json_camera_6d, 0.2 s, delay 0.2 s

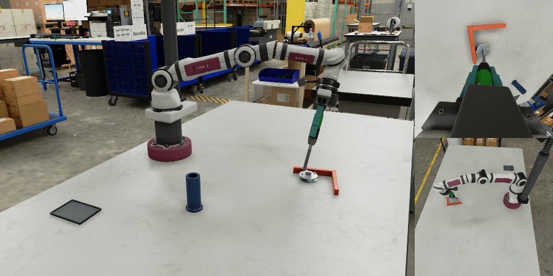R 338 -14 1058, -26 96 4, -38 -6 -92, 27. Camera 504, -3 -94 -35
{"arm": {"position": [0.338, -0.014, 1.058], "rotation": [0.887, 0.261, -0.380, -0.377, -0.063, -0.924], "gripper": 0.027}}

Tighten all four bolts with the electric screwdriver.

{"arm": {"position": [0.335, -0.035, 1.030], "rotation": [0.898, 0.195, -0.394, -0.423, 0.144, -0.894], "gripper": 0.000}}
